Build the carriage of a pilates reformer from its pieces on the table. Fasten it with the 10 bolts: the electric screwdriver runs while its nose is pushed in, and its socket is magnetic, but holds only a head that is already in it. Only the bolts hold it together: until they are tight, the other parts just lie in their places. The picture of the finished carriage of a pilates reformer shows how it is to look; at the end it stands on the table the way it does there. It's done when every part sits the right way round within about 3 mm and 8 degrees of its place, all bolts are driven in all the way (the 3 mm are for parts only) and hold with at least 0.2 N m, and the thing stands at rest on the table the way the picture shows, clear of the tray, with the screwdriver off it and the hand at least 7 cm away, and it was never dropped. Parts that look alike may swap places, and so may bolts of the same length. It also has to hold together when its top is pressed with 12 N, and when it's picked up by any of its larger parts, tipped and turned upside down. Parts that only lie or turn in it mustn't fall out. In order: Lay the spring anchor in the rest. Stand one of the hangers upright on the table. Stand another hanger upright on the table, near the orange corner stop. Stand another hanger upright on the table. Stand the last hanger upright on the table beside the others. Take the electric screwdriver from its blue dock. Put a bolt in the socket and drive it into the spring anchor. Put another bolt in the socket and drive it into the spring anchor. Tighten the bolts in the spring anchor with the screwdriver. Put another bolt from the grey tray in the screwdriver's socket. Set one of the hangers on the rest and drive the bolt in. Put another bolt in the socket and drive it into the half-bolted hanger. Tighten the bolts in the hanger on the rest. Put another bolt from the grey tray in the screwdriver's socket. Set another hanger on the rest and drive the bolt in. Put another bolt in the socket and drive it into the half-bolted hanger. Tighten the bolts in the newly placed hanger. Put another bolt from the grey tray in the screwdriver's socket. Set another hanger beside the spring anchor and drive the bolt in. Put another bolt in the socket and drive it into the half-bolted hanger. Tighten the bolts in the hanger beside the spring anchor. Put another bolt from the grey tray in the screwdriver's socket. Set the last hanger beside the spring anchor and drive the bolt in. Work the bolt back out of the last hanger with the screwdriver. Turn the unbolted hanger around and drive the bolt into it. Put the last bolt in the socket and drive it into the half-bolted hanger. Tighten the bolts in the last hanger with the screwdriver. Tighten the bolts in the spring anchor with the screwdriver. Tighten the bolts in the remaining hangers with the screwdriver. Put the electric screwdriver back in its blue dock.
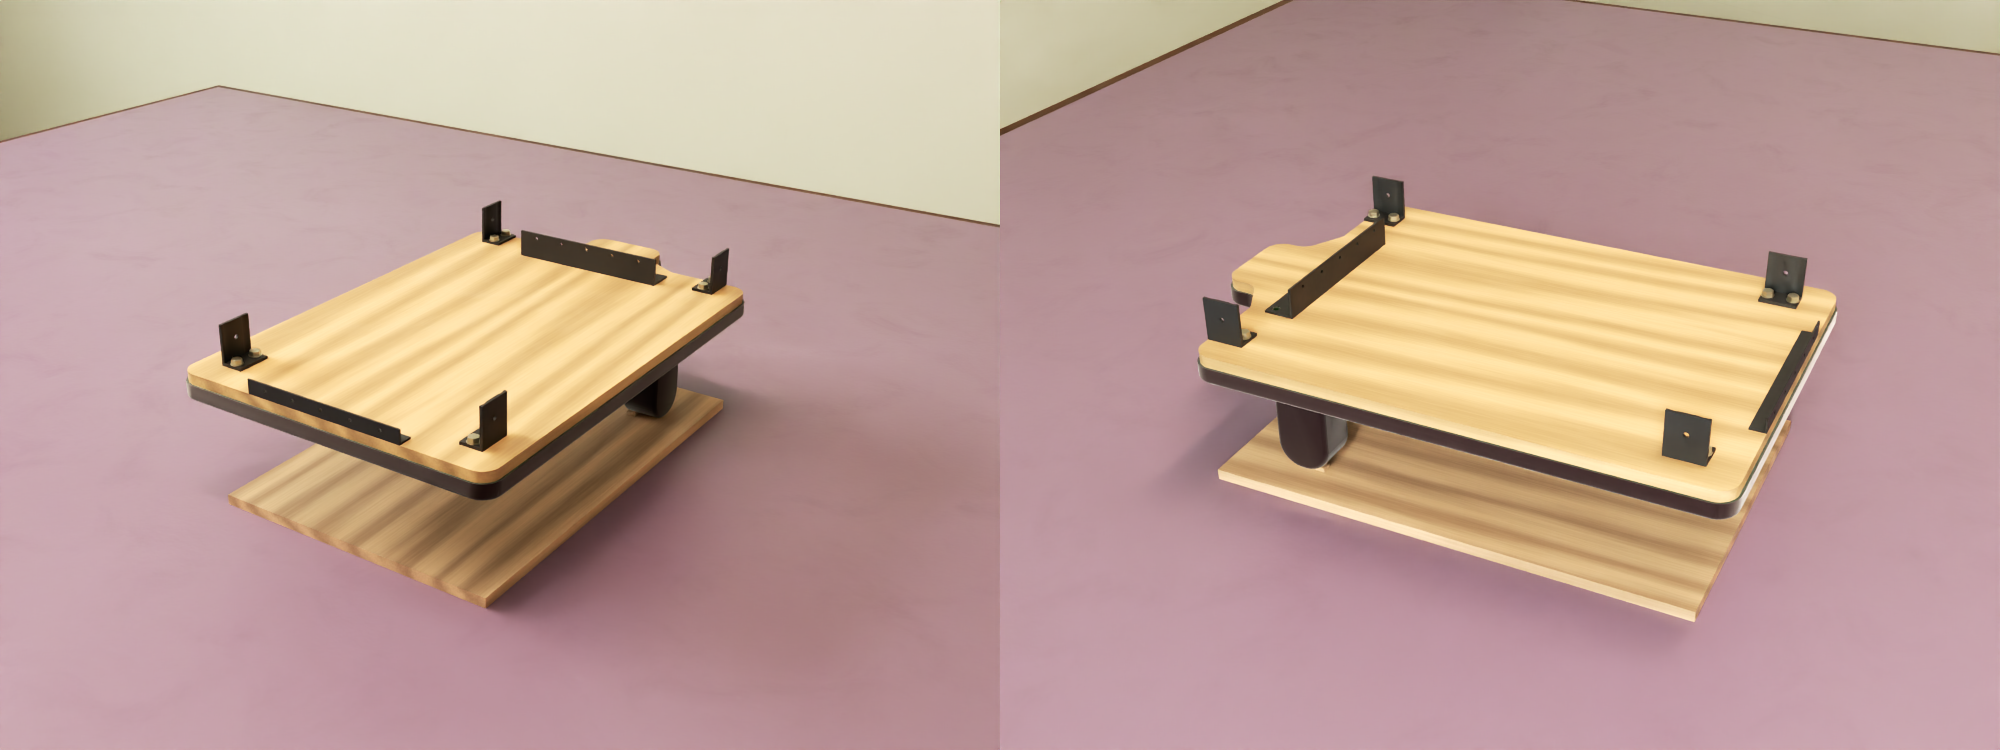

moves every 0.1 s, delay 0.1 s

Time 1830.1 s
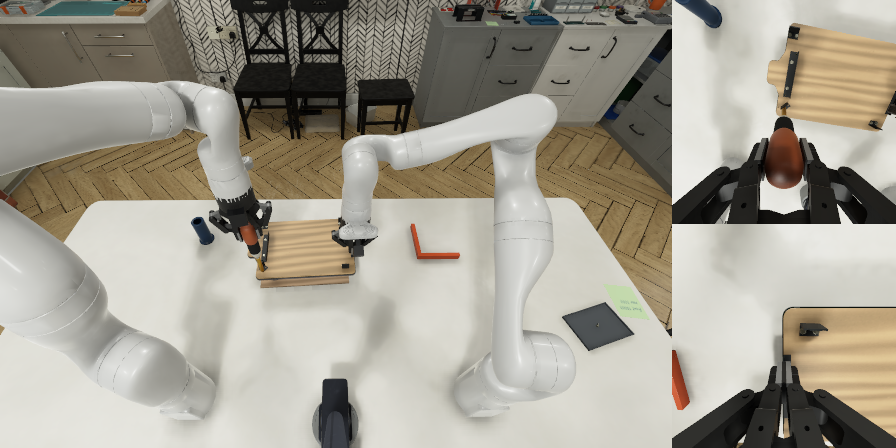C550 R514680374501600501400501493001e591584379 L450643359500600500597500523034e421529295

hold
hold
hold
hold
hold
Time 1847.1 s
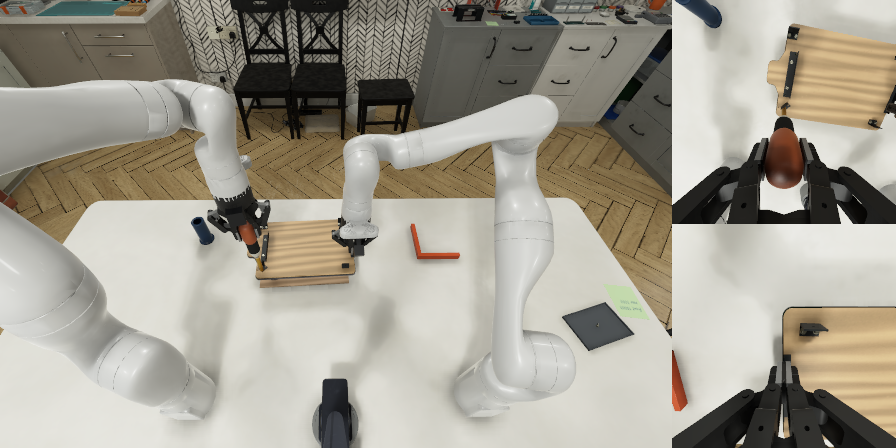C550 R514680374500600500400500493001e592584379 L449643359501600500597499523034e420529294

hold
hold
hold
hold
hold
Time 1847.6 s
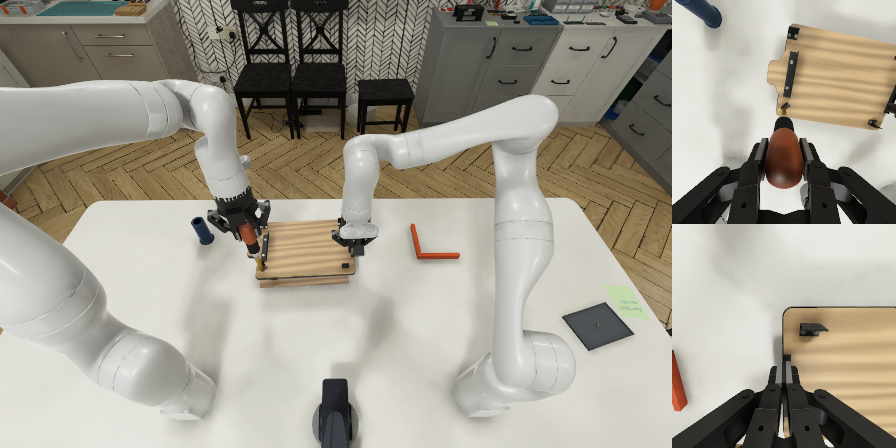C550 R514680374500600500400500493001e592584379 L449643359501600500597499523034e420529294

hold
hold
hold
hold
hold
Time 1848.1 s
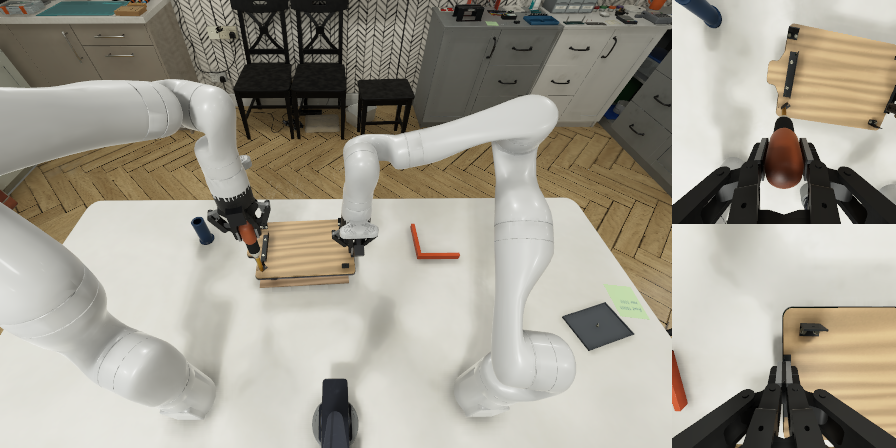C550 R514680374500600500400500493001e592584379 L449643359501600500597499523034e420529294

hold
hold
hold
hold
hold
